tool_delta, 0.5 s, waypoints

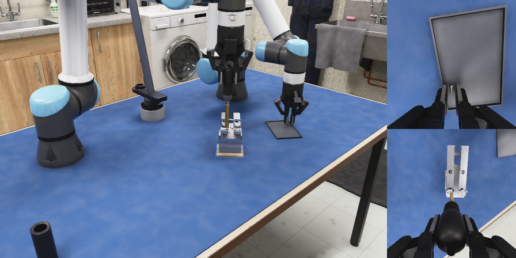R 100 312 1002, -1 100 5, 100 1 -6, 35. L 365 558 1236, 1 100 0, -100 1 3, 12. Camera 592, -1 44 90, 100 1 0

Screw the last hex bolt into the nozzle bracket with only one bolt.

R500500499500500500465 L500500500500500500488
